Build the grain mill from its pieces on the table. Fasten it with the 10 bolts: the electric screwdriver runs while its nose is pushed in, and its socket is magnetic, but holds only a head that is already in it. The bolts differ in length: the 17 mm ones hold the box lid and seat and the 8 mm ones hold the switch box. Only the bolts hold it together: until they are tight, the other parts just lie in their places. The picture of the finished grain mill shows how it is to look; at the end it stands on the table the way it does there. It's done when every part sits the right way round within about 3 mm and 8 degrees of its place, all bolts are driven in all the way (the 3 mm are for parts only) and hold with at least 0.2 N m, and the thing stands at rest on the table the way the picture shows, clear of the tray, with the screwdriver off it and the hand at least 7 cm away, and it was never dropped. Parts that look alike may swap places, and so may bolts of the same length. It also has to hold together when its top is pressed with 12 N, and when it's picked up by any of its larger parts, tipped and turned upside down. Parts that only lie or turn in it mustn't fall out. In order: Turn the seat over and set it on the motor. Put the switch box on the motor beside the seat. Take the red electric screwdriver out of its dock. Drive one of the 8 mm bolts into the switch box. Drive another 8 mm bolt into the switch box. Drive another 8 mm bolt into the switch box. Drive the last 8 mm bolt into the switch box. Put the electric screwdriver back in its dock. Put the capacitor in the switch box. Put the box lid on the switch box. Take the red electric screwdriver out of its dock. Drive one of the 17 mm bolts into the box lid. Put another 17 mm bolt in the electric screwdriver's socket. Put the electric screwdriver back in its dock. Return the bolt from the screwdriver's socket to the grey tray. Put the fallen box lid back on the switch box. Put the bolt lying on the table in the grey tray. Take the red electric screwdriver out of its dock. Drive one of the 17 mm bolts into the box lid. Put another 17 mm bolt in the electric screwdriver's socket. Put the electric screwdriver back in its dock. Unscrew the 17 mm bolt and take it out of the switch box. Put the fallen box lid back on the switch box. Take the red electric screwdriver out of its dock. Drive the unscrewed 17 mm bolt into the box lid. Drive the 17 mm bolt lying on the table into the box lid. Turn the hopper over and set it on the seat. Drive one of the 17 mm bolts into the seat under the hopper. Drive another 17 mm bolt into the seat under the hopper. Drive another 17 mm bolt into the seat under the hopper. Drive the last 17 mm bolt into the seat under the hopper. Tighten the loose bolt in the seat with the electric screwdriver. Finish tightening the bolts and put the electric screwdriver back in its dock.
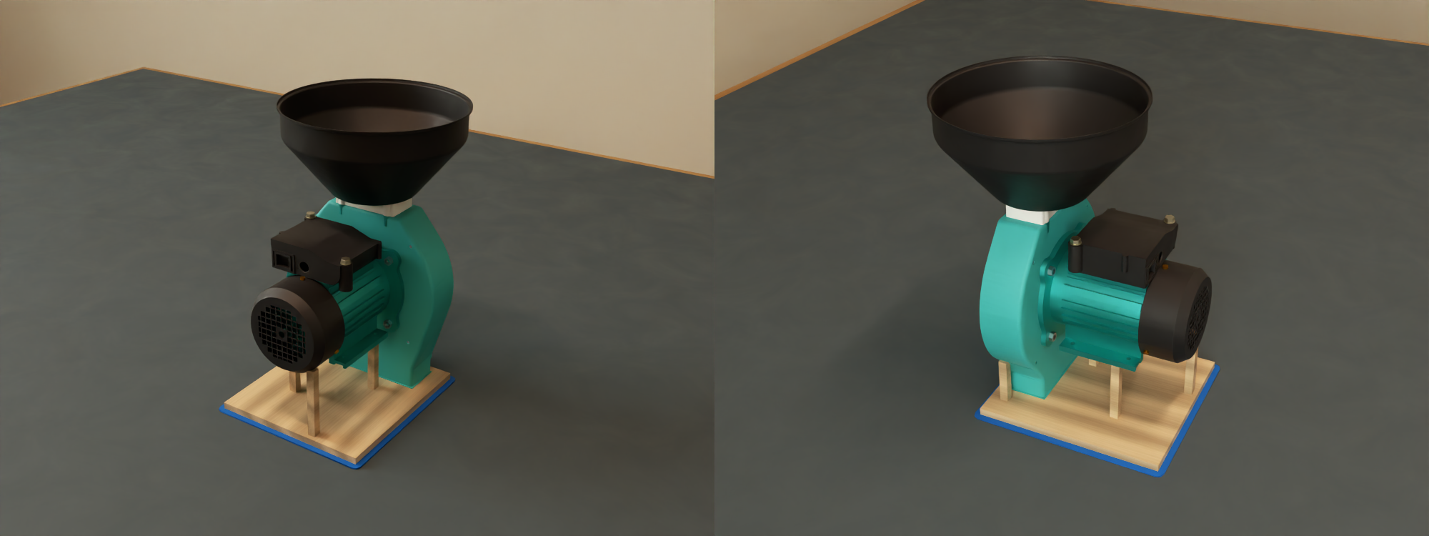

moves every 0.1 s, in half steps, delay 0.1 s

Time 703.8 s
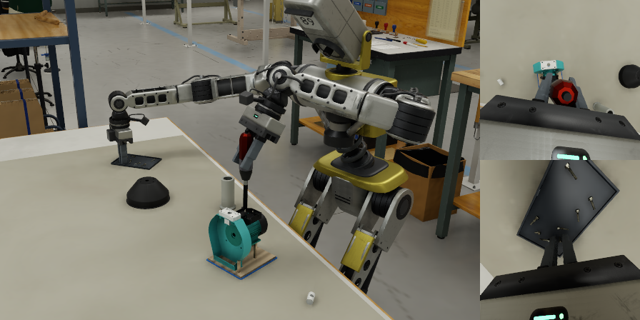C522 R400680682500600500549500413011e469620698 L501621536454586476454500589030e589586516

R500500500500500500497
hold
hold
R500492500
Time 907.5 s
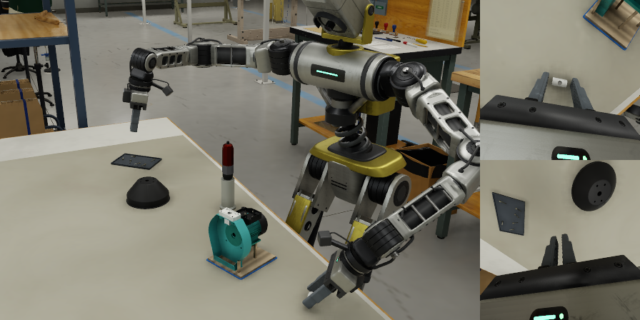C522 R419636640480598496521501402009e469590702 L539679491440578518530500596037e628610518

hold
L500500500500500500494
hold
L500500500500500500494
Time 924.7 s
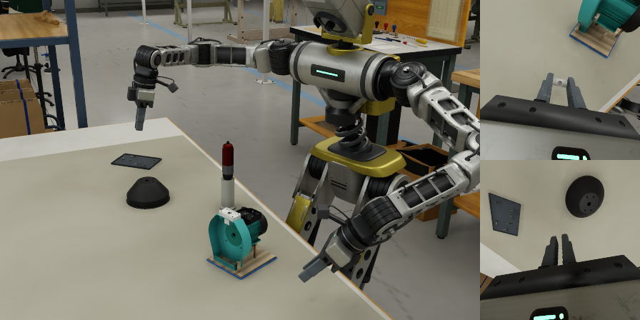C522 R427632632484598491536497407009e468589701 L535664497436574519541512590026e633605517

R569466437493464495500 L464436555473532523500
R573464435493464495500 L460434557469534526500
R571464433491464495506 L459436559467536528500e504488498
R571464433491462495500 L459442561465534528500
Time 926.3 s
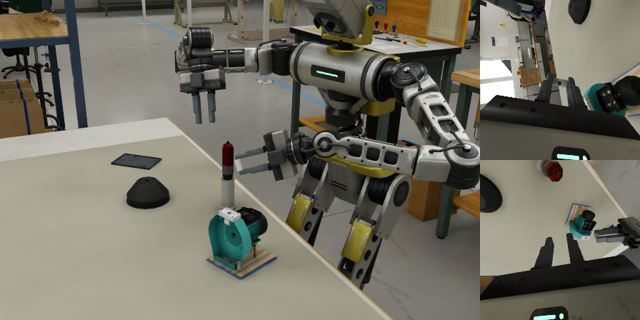C522 R479613582508592461594481474026e460590669 L498624552407530521521591465026e617614517

R501514494 L459480561453512528500
L461488561453510528500
L463494563451508528500
L461500563451508528500
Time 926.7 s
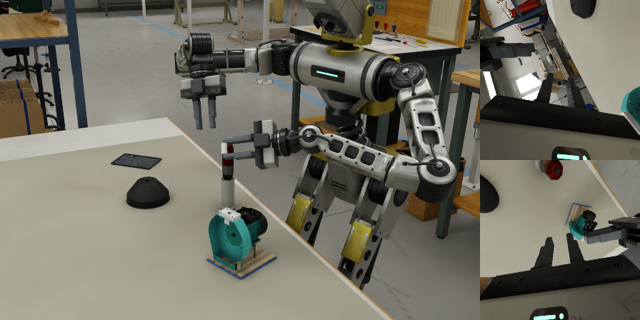C522 R479614581508592461595481474026e460590669 L489621566404518520499574433026e605624522

L463506559453506528500
L466510550457504525500
L473510543464502520500
L481508530476502515500
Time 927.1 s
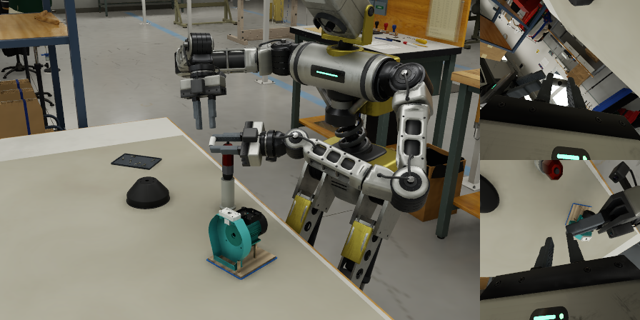C522 R479614582508592461594481474026e460590669 L482622576402507520486549414026e598632528

L488506518487500508500
L495502507494500503500
hold
hold
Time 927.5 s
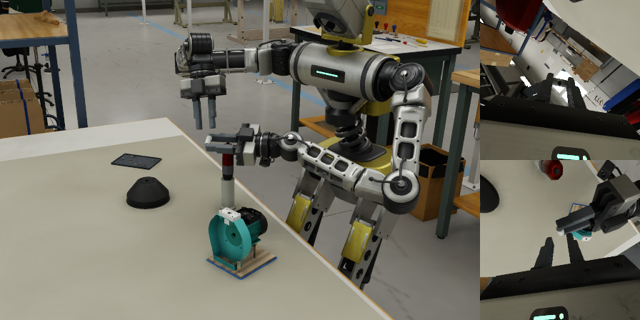C522 R479614582508592461594481474026e460590669 L480623580402503520483540410026e594635532

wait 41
R500502498
R502506496
R503514492
R505520489
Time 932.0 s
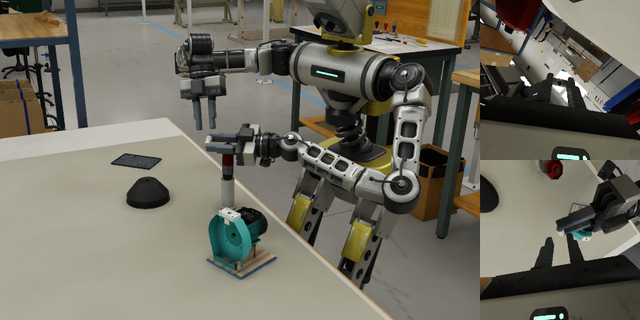C522 R479615581508592461594481474026e460591668 L480623580402503520483540410026e595635532

R505522487
R503522490
R501520492
R502512496
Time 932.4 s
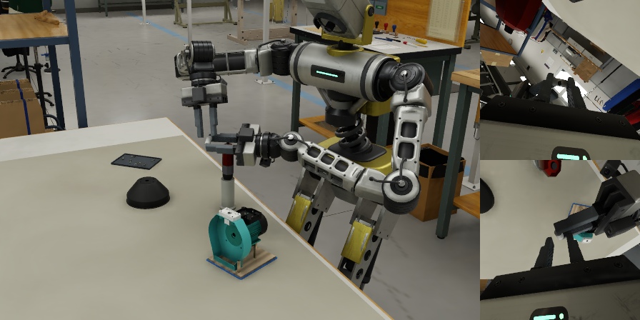C522 R480620578508592461594481474026e460593666 L480623580402503520483540410026e595635532

R502504498
hold
hold
R500500500500500498494
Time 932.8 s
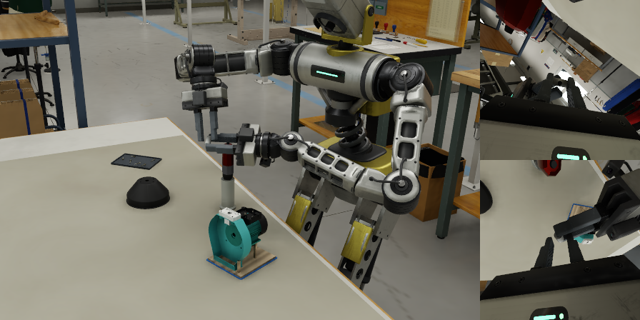C522 R480621578508592461594481474026e461593666 L480623580402503520483540410026e595635532

hold
R500500500500500500500
R500500500500500500494
hold
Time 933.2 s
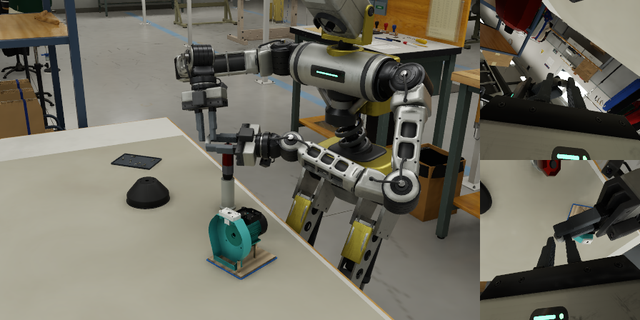C522 R480621578509592461594480474014e461593666 L480623580402503520483540410026e595635532

R500500500500500500495
hold
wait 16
L500502500500500500514
L500502500500500500510
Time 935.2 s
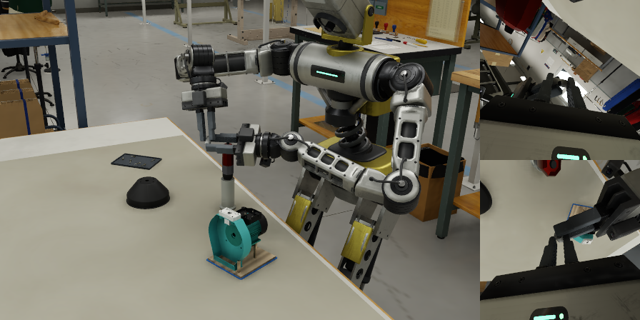C522 R480621578509592461594480474014e461593666 L480623580402503520483540410035e595636532

L500500500
hold
L502500500
L504500500
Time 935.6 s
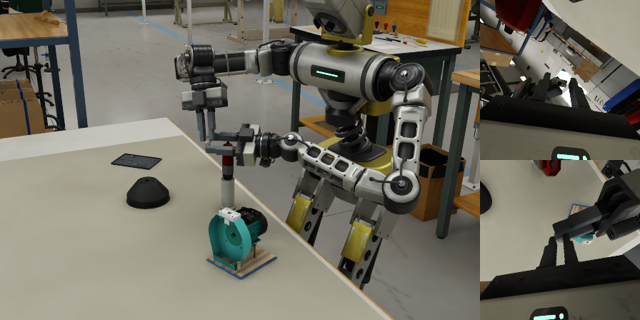C522 R480621578509592461594480474014e461593666 L480623580402503520483540410036e595636532

L512500497
L522498495
L530498494
L533498492
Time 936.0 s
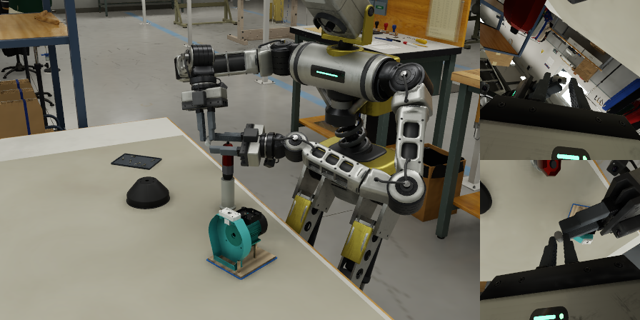C522 R480621578509592461594480474014e461593666 L484623579402503520483540410036e597635532

L529500493
L522500495
L512500497
L504500500
